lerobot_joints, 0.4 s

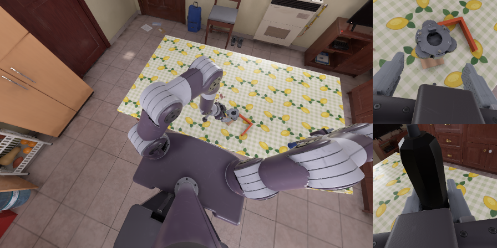R joints 49 37 51 74 0 -57 0, 443 -639 259, 63 -74 -25, -76 -65 0, 38. L joints -30 35 44 96 -26 -42 2, 427 -94 164, 43 -58 -69, -80 -59 -1, 93. Torso joints 798. Base. Camera -4 17 889, 35 13 -93, 35 -94 0
{"right_j1.pos": 49.5, "right_j2.pos": 36.8, "right_j3.pos": 50.6, "right_j4.pos": 74.2, "right_j5.pos": 0.3, "right_j6.pos": -57.0, "right_j7.pos": 0.1, "right_grip.pos": 41, "left_j1.pos": -29.6, "left_j2.pos": 35.1, "left_j3.pos": 44.3, "left_j4.pos": 96.0, "left_j5.pos": -25.8, "left_j6.pos": -41.9, "left_j7.pos": 2.3, "left_grip.pos": 99, "t1.pos": 798.3, "forward.pos": 0.0, "left.pos": 0.0, "turn_left.pos": 0.0}

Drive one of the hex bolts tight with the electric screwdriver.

{"right_j1.pos": 49.5, "right_j2.pos": 36.3, "right_j3.pos": 50.6, "right_j4.pos": 74.6, "right_j5.pos": 0.2, "right_j6.pos": -57.0, "right_j7.pos": 0.1, "right_grip.pos": 30, "left_j1.pos": -29.6, "left_j2.pos": 35.0, "left_j3.pos": 44.4, "left_j4.pos": 96.1, "left_j5.pos": -25.7, "left_j6.pos": -41.9, "left_j7.pos": 2.3, "left_grip.pos": 99, "t1.pos": 798.5, "forward.pos": 0.0, "left.pos": 0.0, "turn_left.pos": 0.0}
